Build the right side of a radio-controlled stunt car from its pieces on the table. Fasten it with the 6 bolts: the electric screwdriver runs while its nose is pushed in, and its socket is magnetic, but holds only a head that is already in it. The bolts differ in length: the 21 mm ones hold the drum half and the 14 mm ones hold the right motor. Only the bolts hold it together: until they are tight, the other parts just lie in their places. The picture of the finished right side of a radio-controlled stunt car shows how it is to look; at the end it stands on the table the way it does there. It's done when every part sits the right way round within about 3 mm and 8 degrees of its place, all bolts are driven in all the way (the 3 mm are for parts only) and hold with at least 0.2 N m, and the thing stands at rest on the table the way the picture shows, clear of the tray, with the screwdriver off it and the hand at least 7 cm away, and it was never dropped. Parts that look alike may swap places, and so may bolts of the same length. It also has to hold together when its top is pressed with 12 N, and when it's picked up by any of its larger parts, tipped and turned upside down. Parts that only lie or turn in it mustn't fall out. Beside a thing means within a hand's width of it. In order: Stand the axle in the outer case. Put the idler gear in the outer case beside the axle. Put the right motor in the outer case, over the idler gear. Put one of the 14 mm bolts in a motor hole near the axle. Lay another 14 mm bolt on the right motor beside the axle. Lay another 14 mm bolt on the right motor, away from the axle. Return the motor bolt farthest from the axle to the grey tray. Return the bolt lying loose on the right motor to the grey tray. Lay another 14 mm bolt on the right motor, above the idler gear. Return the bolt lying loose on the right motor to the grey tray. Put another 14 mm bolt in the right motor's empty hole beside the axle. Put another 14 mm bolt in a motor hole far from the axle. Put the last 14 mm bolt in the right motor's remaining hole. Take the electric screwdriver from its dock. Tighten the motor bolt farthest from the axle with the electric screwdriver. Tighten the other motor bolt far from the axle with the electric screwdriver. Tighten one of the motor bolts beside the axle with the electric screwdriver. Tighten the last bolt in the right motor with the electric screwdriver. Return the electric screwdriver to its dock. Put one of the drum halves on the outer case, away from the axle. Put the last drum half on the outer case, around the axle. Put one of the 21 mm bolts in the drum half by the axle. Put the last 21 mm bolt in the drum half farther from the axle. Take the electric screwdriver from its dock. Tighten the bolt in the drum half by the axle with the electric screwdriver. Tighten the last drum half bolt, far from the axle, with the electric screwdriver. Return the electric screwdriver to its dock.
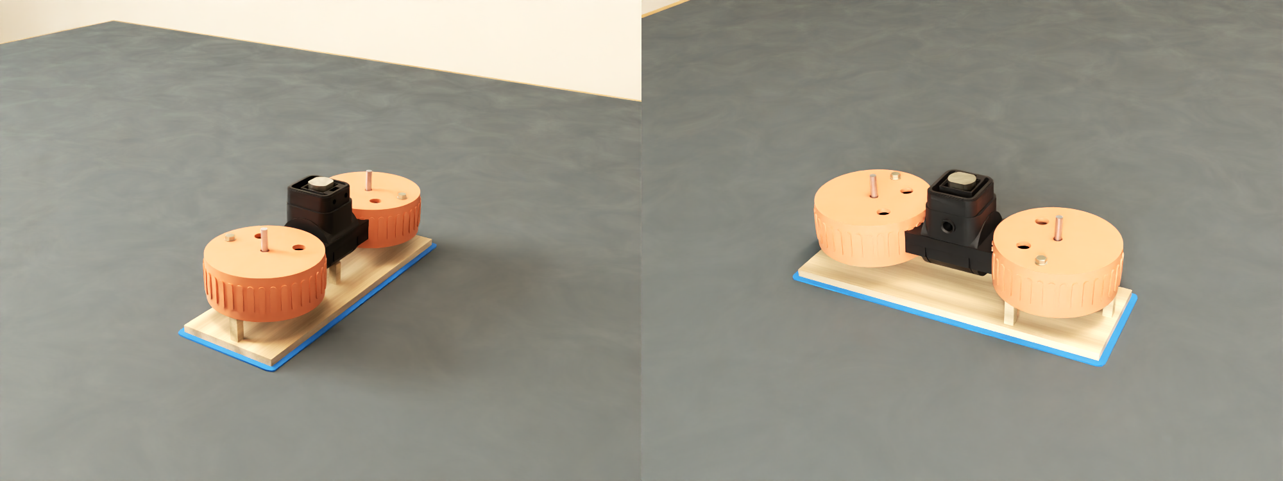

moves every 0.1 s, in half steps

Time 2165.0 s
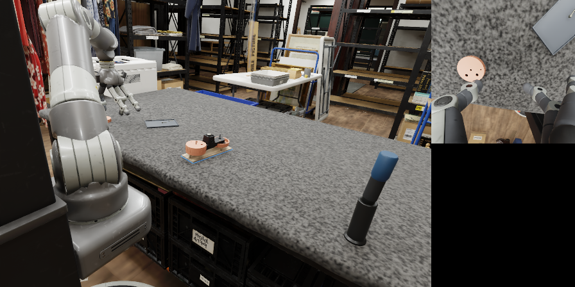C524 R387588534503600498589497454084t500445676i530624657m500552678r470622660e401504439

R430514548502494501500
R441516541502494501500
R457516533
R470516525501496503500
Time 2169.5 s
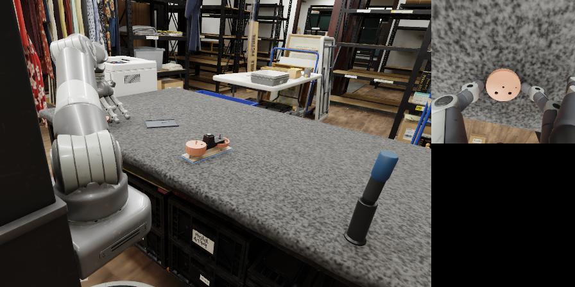C524 R371602546501600499591499459073t500449676i530624657m500545678r470621660e397525452

Rt500510500m500495500
Rt500502500r500503497
Rt500504500i500494505m500492499r500500499
Rt500505499i500493506m500490498r500496504
Rt500507499i500492506r500494505
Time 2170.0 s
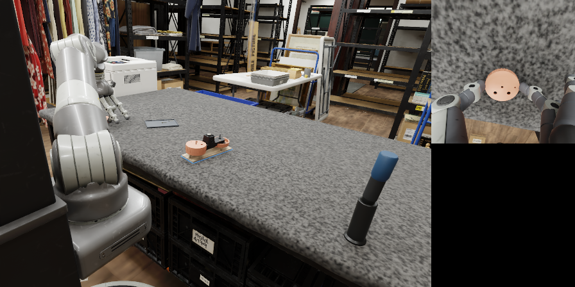C524 R371602546501600499591499459069t500451676i530620661m500543678r470617664e397525452

Ri500492506m500491499r500494505
Ri500492506r500494504
Ri500492505r500495503
Ri500492505r500495503
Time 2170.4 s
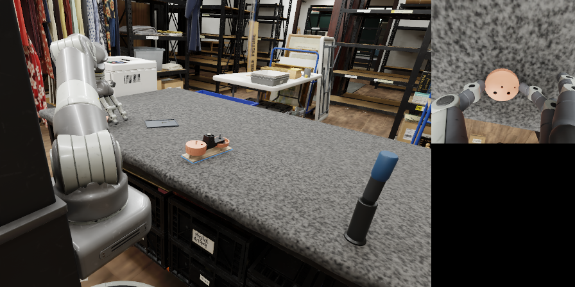C524 R371602546501600499591499459068t500451676i530610668m500543678r470610669e397525452

Ri500492505r500493504
Ri500492505r500493504
Ri500492504r500494503
Ri500494503r500495503
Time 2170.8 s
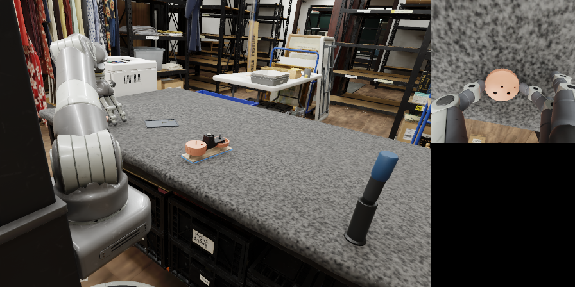C524 R371602546501600499591499459068t500451676i530601674m500543678r470602673e397525452

Ri500495502r500495502
Ri500496502r500496502
hold
Rr500497501
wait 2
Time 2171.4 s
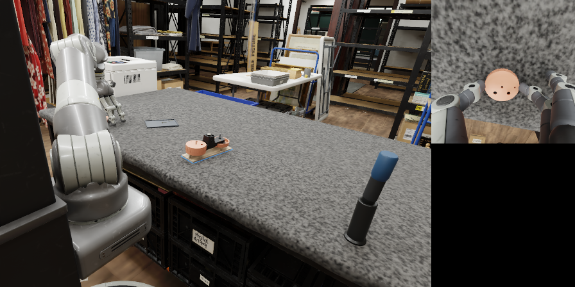C524 R371602546501600499591499459068t500451676i530595676m500543678r470594676e397525452

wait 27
Rm500491499
hold
hold
hold
hold
hold
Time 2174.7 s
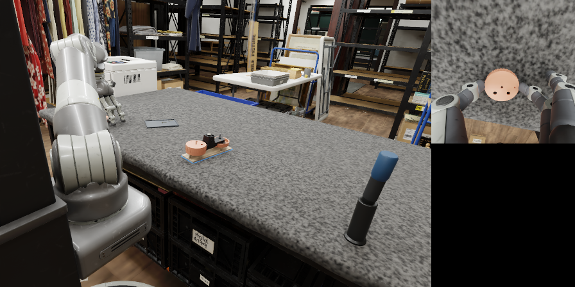C524 R371602546501600499591499459068t500451676i530595676m500542678r470594676e397525452

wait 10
R503502499
hold
R501500498
R501496498
R504488497
R510478494
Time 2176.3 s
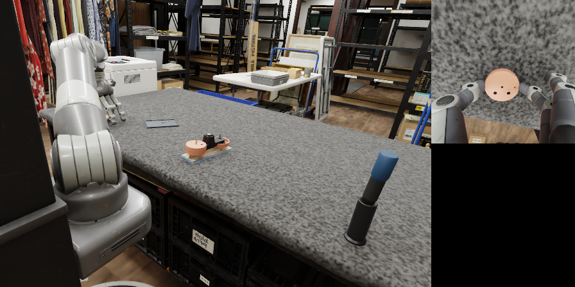C524 R372600546502600499591498459068t500451676i530595676m500543678r470594676e397525452

R520472488500502500500
R530466482500504500500
R545460477
R560456474498504499500
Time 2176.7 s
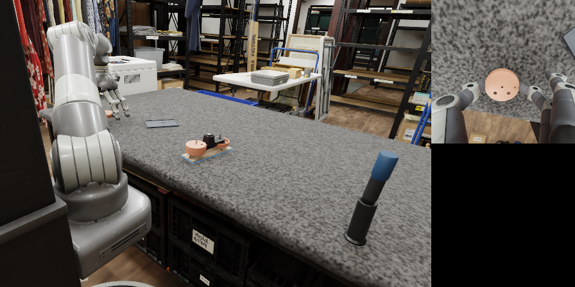C524 R380592542501600499590498457068t500451676i530595676m500543678r470594676e399516448

R574456472499508497500
R584458468501508498500
R588458464500506500500
R591462463498508499500
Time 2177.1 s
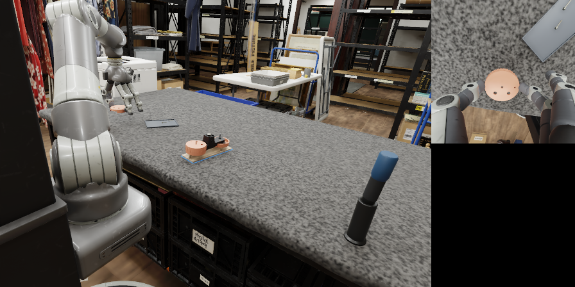C524 R399583535502600500588498452068t500451676i530595676m500543678r470594676e406502439

R591468463498508499500
R590472460498508499500
R589476458498508499500
R588484457498508499500e524468465
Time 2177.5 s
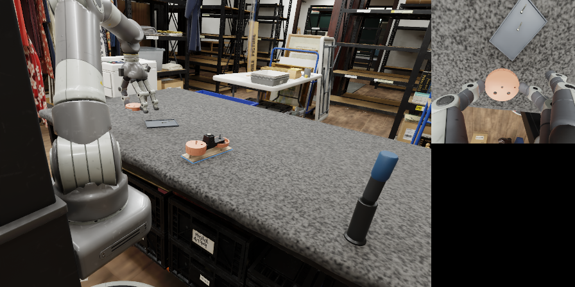C524 R418578526502600499585498447068t500451676i530595676m500543678r470595676e414492431

R589488458499508497500
R588488460499508497500
R592488461498508499500
R592490461498508499500
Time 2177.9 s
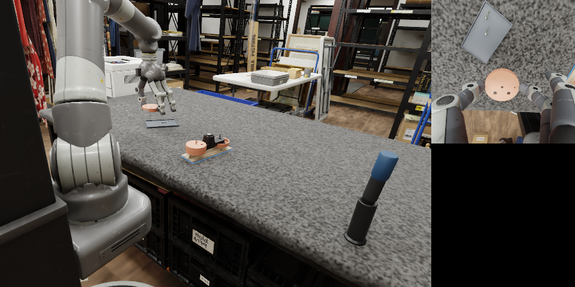C524 R439575517502600499581498442068t500451676i530595676m500543678r470595676e420486424

R590490460498508499500
R590490460498508499500
R594492462500508500500
R592494461500508500500
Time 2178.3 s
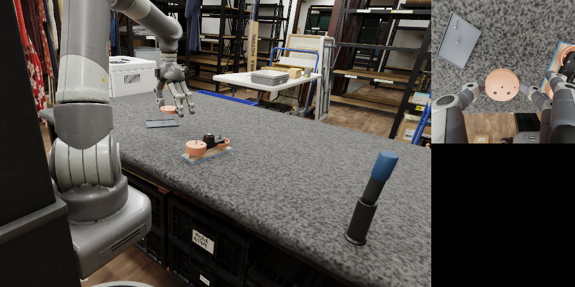C524 R459573508502600499577498437068t500451676i530595676m500543678r470595676e427482419

R591494459498508499500
R589500458499508497500
R591506459501508498500
R593512460500508500500
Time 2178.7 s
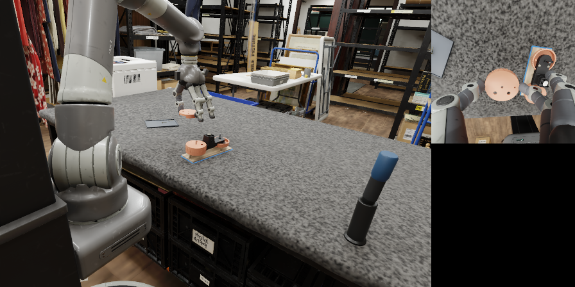C524 R479574499502600499573498432068t500451676i530595676m500543678r470595676e433480416

R591518459498508499500
R587522461498508499500
R585524465501508498500
R576528469501506498500
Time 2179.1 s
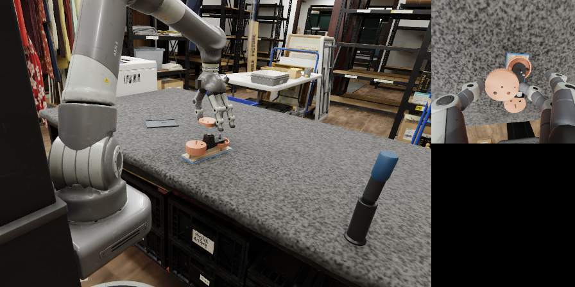C524 R499579491502600499569497428068t500451676i530595676m500543678r470595676e438481417

R561530472501506498500
R544528478
R531522485498502499500
R518516492
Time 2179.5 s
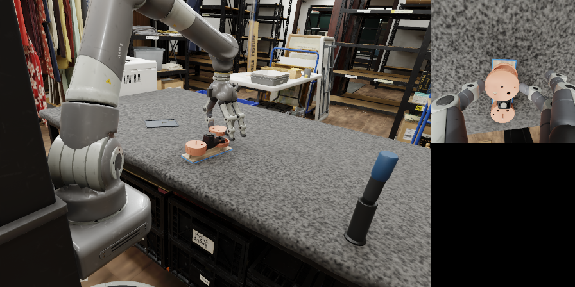C524 R508585487502600498567497426068t500451676i530595676m500543678r470595676e442483420

R508514498
R503508499
hold
hold
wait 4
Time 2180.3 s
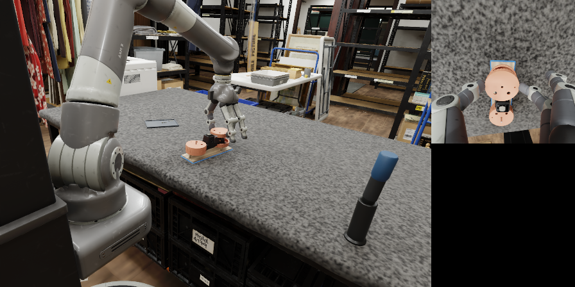C524 R508586487503600498567497426068t500451676i530595676m500542678r470595676e443483421

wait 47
Rm500490498
hold
hold
hold
hold
hold
hold
hold
hold
hold
hold
hold
hold
hold
hold
hold
hold
hold
hold
hold
hold
hold
hold
R500502500
R500504500
R503506499
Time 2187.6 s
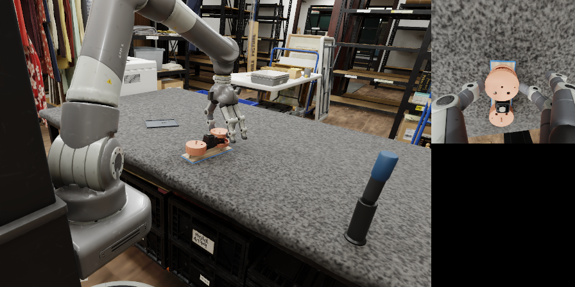C524 R508587487503600498567497426068t500451676i530595676m500542678r470595676e443483421

R503508499
R501506498499500502500
R500504500
hold
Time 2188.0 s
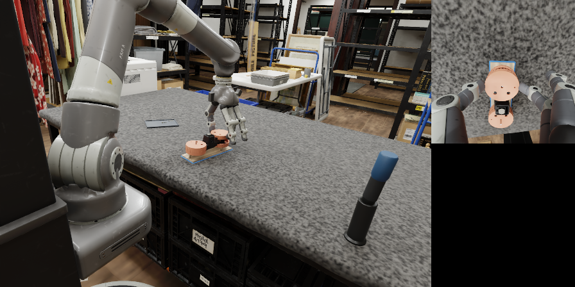C524 R509588486502600497567497426068t500451676i530595676m500542678r470595676e443484422

hold
R500500500
hold
hold
R501502498
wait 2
R502500501
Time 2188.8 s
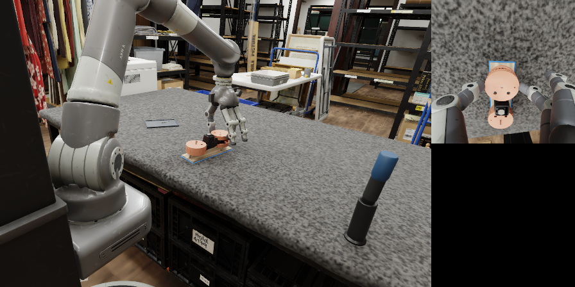C524 R509589486502600497567497426068t500451676i530595676m500542678r470595676e443484422

R501500503
hold
hold
hold
R498500499
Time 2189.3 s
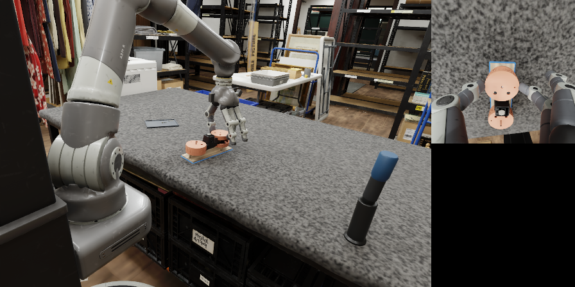C524 R509589487502600497567497426068t500451676i530595676m500542678r470595676e443484423

R498502499
hold
hold
R500504500
hold
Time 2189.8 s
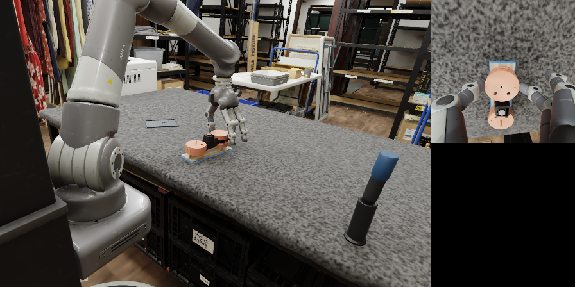C524 R509589487502600498567497426067t500452676i530595676m500542677r470595676e443484423

Rm500491499
hold
hold
R500510500
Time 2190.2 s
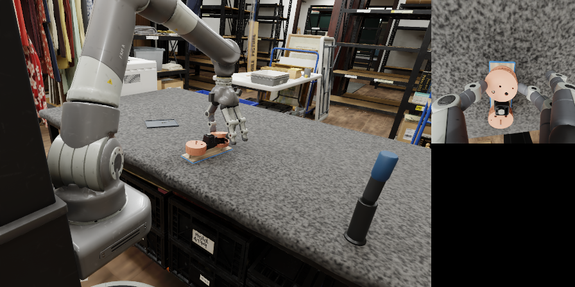C524 R509589486502600497567497426060t500455675i530595676m500539677r470595676e443484423

Rt500505500m500493500
Rt500505500m500492500
Rm500492499
hold
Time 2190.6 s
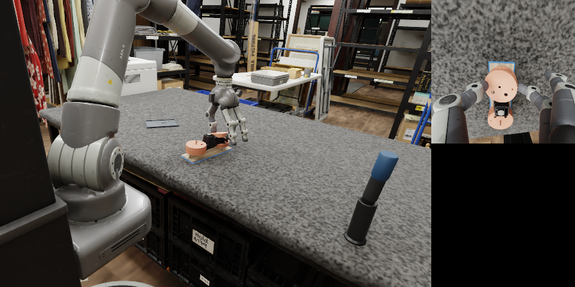C524 R509589486502600498567497426058t500457675i530595676m500539677r470595676e443484423

hold
hold
R497504501
hold
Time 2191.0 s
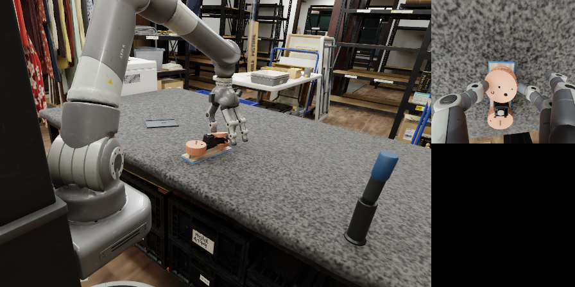C524 R509589486502600497567497426056t500458675i530595676m500538677r470595676e443484423

hold
R497504501
hold
hold
hold
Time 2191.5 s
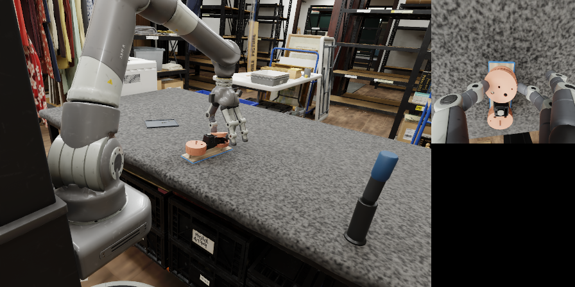C524 R509589486502600497567497426055t500459675i530595676m500538677r470595676e443484423

R499502502
Ri500501499r500501500
R499504502t500501500r500502499
R498504504i500503499m500495500r500503499
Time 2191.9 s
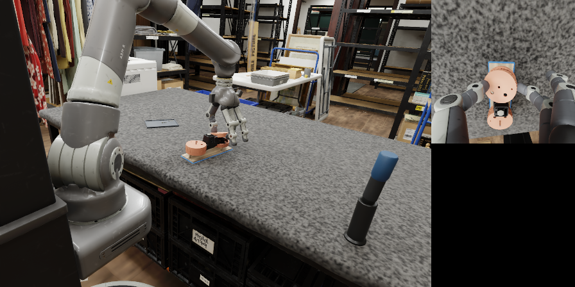C524 R509589486502600497567497426055t500459675i530595676m500537677r470596676e444484423

R496504503t500499500i500504498r500503498
Ri500505498m500496500r500504498
Ri500505498r500505498
Ri500504498r500505498
hold
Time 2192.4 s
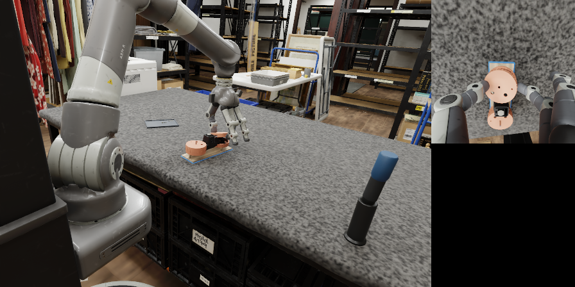C524 R509589486502600497567497426056t500459675i530602673m500538678r470603673e443484423

Rt500501500m500495499r500500499
hold
Ri500499500r500499500
R496504503
Ri500499501r500499501
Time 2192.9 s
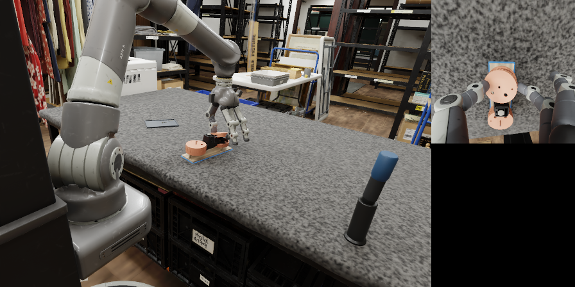C524 R509589486502600497567497426055t500459675i530601673m500538677r470602673e443484423

Ri500499501m500494499
R496504503i500498501r500498501
Rr500498501
R497504501i500498501r500498501
R498504499
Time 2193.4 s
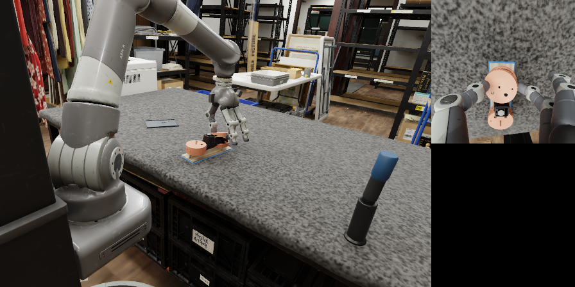C524 R509589486502600497567497426055t500460675i530599674m500538677r470600674e443484423

hold
R498502499
hold
R500502500t500503500m500492500
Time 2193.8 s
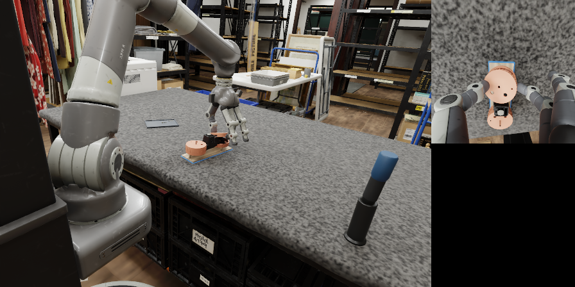C524 R509589486502600498567497426055t500459675i530599674m500538677r470599674e443484423

R501504503
Ri500501500
R498504504t500501500i500503498m500495499r500502499
Rt500499500i500506497m500496499r500506497
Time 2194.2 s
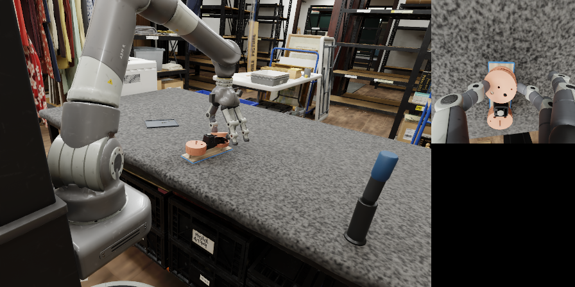C524 R509589486502600497567497426053t500460675i530600674m500537678r470599674e444484423

R498504504i500508495m500497500r500509495
Ri500510494m500497500r500510494
R496504503t500498500i500509494m500498500r500509494
Ri500509494r500508494
